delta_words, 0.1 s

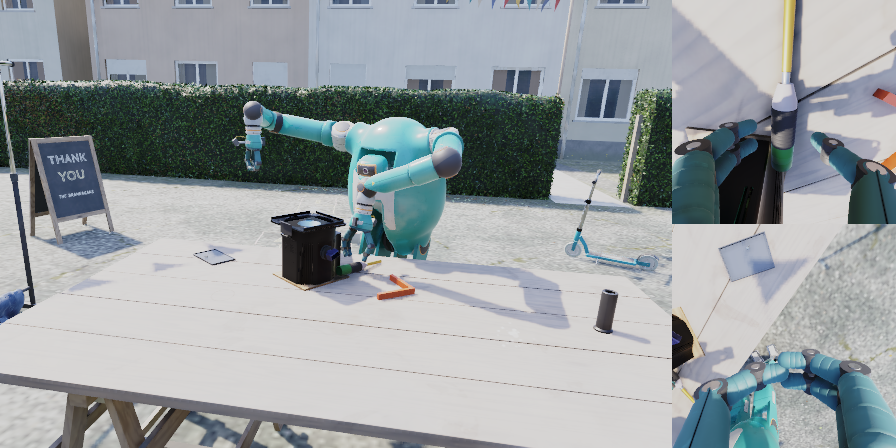R -315 289 1835, 0 100 0, -49 0 87, 0, tips 0 -4 128, 12 3 129, -12 3 130. L 85 522 1537, -13 98 -14, 72 0 -69, 58, tips 0 38 145, 12 -37 147, -12 -37 146. Base. Camera 587, 1 26 97, 100 -3 0

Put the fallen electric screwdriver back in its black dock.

R right 0t500502498i500499499m500498499 L up 1 away 1 tipaway 0 open 1t500500500i500500500m500500500 B500500500
